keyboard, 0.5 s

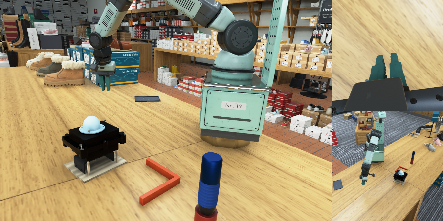R -270 256 1055, 0 98 22, 100 0 1, 12. Camera 389, 1 32 95, 100 -4 0

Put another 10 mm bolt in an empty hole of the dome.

> d34 f22 w105 i6 e5 l1 x1
